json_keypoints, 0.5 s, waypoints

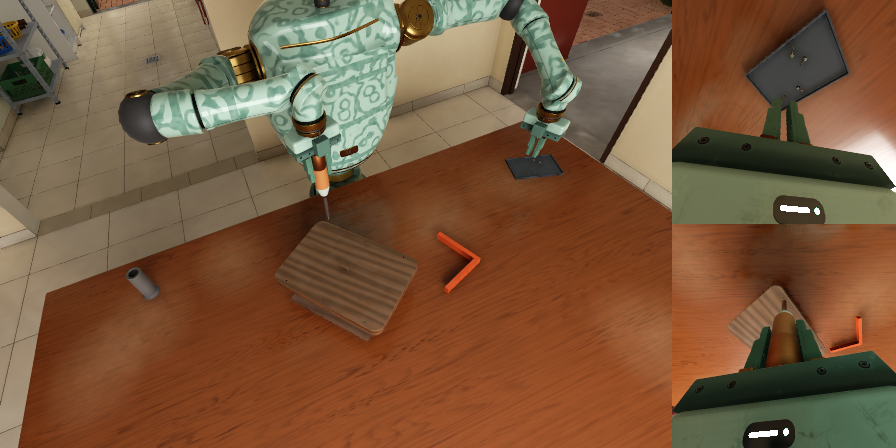R 354 -149 287, -1 0 -100, -19 98 0, 34. L 349 523 78, -2 -6 -100, 92 38 -4, 9. Base. Camera 988 -295 840, -64 17 -75, 37 92 -11
{"right": {"points": [354.6, -148.7, 407.3, 359.0, -175.2, 287.2, 348.5, -122.2, 287.3]}, "left": {"points": [351.2, 529.4, 197.6, 362.8, 528.3, 77.2, 335.8, 517.0, 78.3]}, "base": [0.0, 0.0, 0.000]}

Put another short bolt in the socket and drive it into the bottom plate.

{"right": {"points": [354.8, -148.7, 408.2, 358.1, -170.5, 288.2, 349.5, -126.9, 288.2]}, "left": {"points": [347.2, 564.0, 168.1, 361.5, 566.1, 48.0, 332.1, 562.3, 48.1]}, "base": [0.0, 0.1, 0.000]}
